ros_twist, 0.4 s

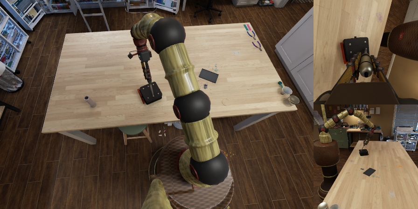R 605 191 203, -48 -14 -87, -83 -26 50, 32. Base. Camera 44 190 986, 41 -4 -91, -9 -100 0

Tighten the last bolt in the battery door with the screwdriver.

twist: {linear: {x: 0.005, y: 0.000, z: 0.013}, angular: {x: 0.00, y: 0.00, z: 0.00}}
gripper: {position: 0.000}
cmd_vel: {linear: {x: 0.000, y: 0.000}, angular: {z: 0.000}}
